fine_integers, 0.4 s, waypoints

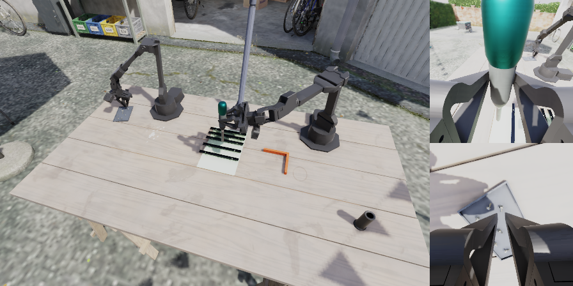R 127 -724 799, 0 0 -100, 14 99 0, 10. L 411 5 1090, 12 -96 -25, -99 -12 0, 29. Camera 1066 196 1683, -64 -22 -73, -29 96 -3
12665,-72390,79924,2261,31316,-16,1036,41052,535,108958,14982,-13231,11546,2897

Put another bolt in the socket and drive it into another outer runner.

12662,-72360,79726,2302,31331,-21,1036,41046,535,109015,14996,-13229,11529,1897
